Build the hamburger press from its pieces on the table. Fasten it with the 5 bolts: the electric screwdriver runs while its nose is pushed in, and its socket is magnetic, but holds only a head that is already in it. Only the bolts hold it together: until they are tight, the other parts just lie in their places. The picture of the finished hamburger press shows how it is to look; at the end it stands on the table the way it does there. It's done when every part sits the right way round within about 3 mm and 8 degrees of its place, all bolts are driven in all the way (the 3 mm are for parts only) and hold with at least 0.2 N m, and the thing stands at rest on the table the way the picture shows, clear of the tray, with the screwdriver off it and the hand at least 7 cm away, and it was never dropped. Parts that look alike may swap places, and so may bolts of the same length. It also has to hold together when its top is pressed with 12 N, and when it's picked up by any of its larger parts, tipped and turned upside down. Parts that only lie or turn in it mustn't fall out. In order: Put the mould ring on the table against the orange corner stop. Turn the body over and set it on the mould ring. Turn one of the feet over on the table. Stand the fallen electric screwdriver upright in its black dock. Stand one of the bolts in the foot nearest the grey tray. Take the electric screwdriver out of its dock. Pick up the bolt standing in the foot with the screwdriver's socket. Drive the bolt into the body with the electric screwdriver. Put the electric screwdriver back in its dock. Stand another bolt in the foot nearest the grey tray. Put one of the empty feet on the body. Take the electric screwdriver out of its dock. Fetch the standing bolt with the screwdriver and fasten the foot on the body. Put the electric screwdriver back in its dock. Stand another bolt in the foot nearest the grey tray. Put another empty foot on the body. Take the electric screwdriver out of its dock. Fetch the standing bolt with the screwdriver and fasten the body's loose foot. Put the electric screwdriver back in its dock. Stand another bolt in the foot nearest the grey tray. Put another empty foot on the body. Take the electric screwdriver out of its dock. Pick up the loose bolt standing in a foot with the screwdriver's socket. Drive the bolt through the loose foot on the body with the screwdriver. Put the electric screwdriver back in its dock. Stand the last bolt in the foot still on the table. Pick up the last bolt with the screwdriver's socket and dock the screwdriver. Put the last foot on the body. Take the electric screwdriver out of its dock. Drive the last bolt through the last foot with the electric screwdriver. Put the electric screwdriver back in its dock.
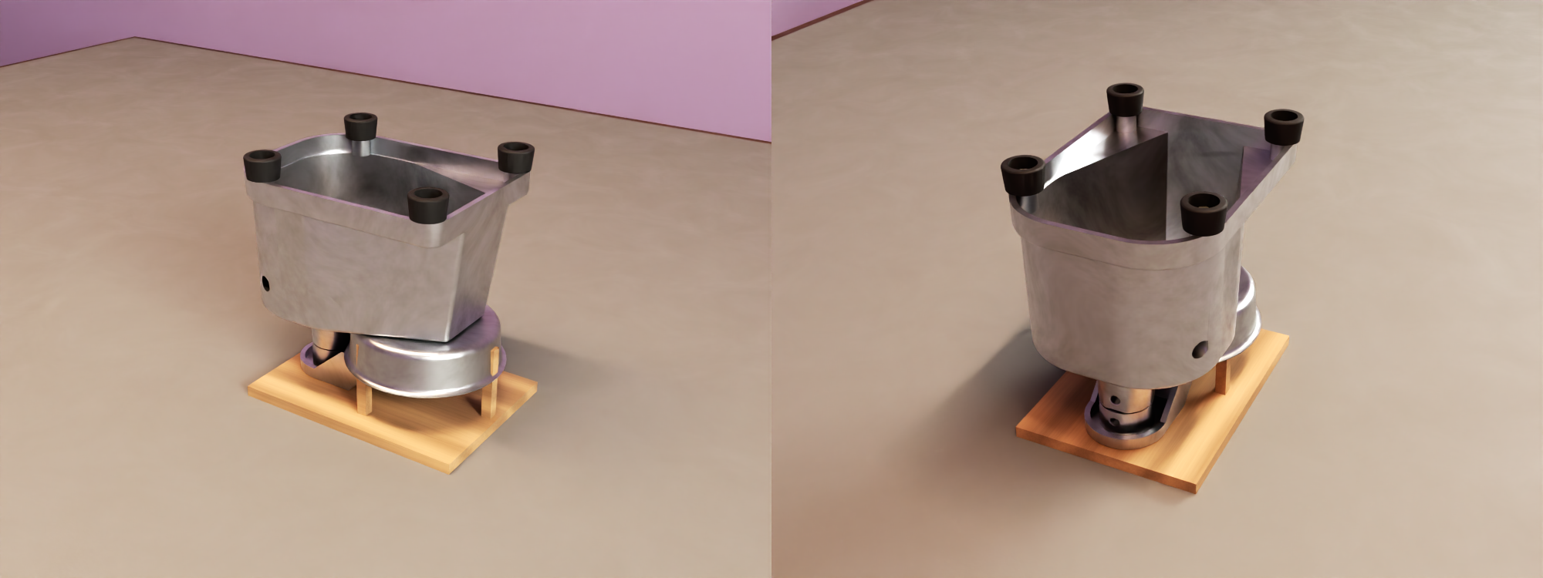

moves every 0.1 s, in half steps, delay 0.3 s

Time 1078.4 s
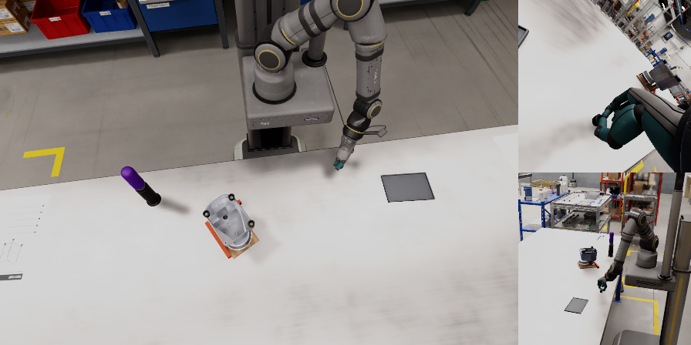C562 R561714367500600501441501419000t515534590i516546591m506537556e550596408

Rm500500504
Ri500501501
R497498499i500501500m500500502
R495496503
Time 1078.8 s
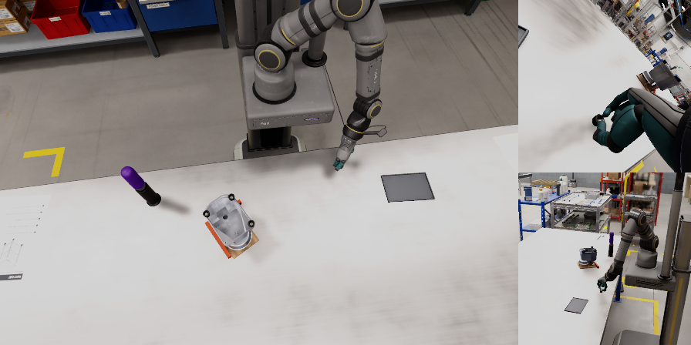C562 R561714367500600501441501419003t514528590i515551591m506537559e550596408

R491494505
R489496508
R485498510
R484498513
R485498510
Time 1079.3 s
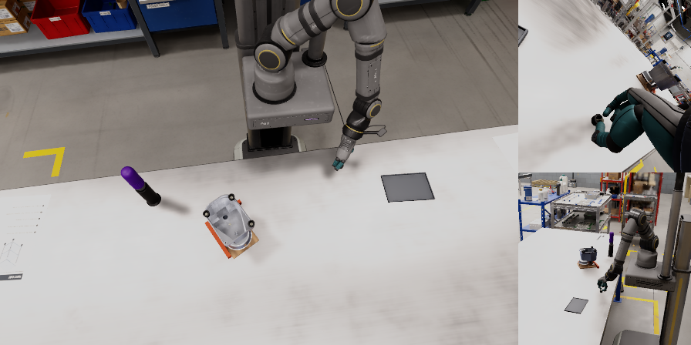C562 R560714367500600501441501419006t515526591i515553592m506537562e549596409

R490498507
hold
hold
hold
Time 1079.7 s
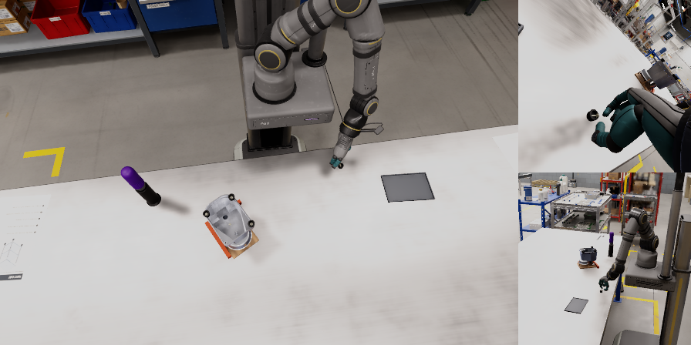C562 R558714369500600501442501419006t515526591i515553592m506537562e549595410

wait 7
Rt500502500i500498500
R495502496t500505500i501495500
R494504494
R495504491t500504500i501495500
R500502491t500503500i500495500
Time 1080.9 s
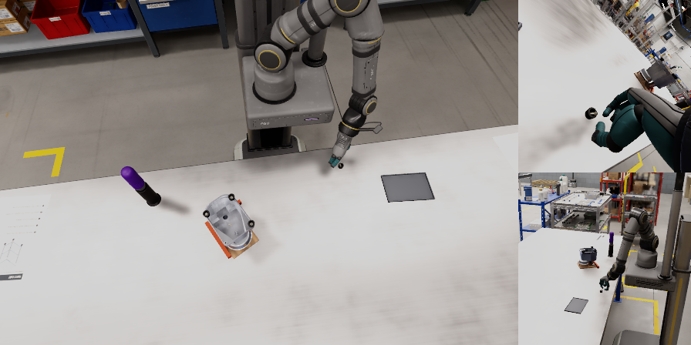C562 R558714370500600501441501419004t515527591i515552592m506537562e549594410

R502500492i500495500
R505500493t500503500
R506500494t500504500
R508500493t500501499i500498499
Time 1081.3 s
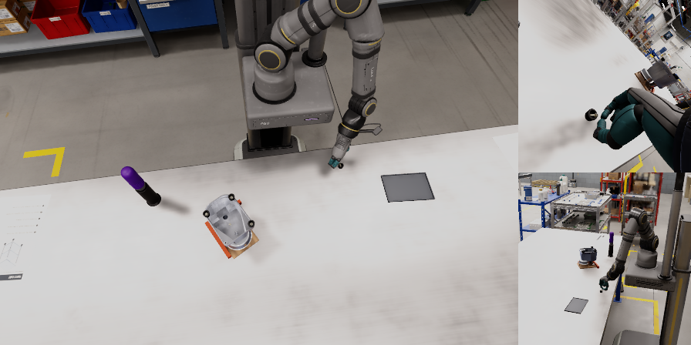C562 R558714368500600501441501419000t515532591i516546592m506537562e549595410

R508500493t501507495i502492495m500500499
R508500493t503515489i504484488m500500497
R504494495t504522483i505480482
R501488497m500500497
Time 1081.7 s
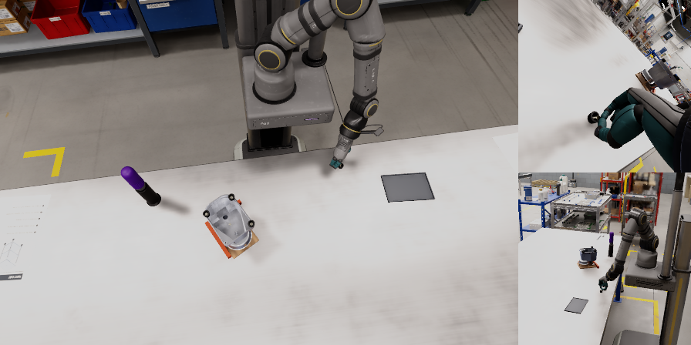C562 R559714368500600501441501419000t515534591i516544592m506537562e549595409

R494482501i505481483m500500497
R489480506
R486482508m500500497
R488484507
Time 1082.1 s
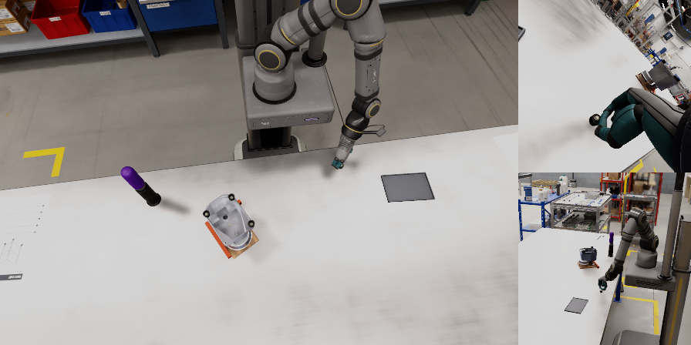C562 R560714367500600501441501419000t515535590i516542591m506537559e549595409

Rm500500497
Rt504522483
Rm500500498
Rt504521483m500501498
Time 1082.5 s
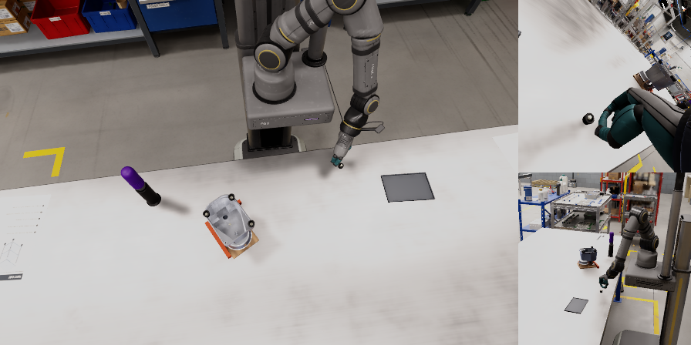C562 R558711368500600501441501419000t515535590i516542591m506537556e547593410

Rt504520485i505482484
hold
hold
Rm500500501
hold
Rt504520484
Ri505481484
Ri505481483
hold
Ri505482484
hold
Ri505481484
hold
hold
Rt504520485i505482484
Ri504482485
hold
hold
Rt503519485
hold
hold
hold
hold
hold
Ri504483485
hold
Ri504482485
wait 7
Ri504483485
hold
Ri504482485
hold
hold
hold
hold
Ri504483485
hold
Ri504482485
hold
hold
hold
Ri504483485
hold
Ri504482485
hold
hold
hold
Ri504483485
Rt503516491i503487491
Rt502510498i500495503m499497509
Rt499490513i497518515m498506534
Rt498465514i499538514m497528548
Rt497458509i502543506m497548541
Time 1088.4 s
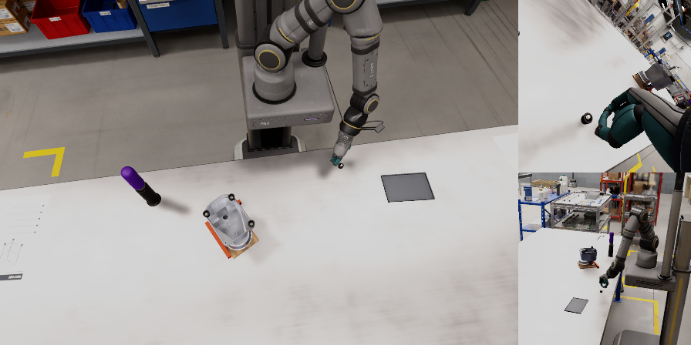C562 R558710368500600501441501419000t515535591i516542591m506538554e546592410

Rt498464501m499543520
Rt500480497i504514497
Rm501514500
Rm501509500
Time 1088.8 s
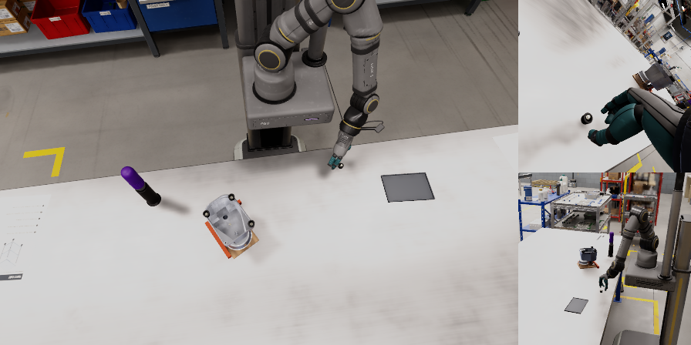C562 R558710368500600501441501419044t513510606i514575607m503558601e546592410

Ri500501500
hold
hold
hold
